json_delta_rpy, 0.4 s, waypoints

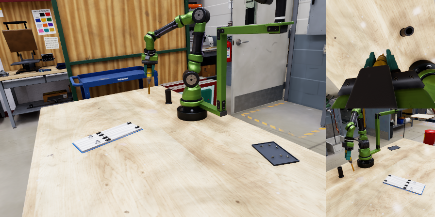R 129 -277 225, 2 -29 -96, -94 33 -12, 33. Camera 621 1013 473, -38 -86 -33, -90 43 -8

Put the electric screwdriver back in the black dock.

{"arm": {"position": {"x": -107.7, "y": -43.8, "z": 20.5}, "rotation": {"roll": -6.0, "pitch": 9.0, "yaw": -18.9}, "grip": 0.00}}
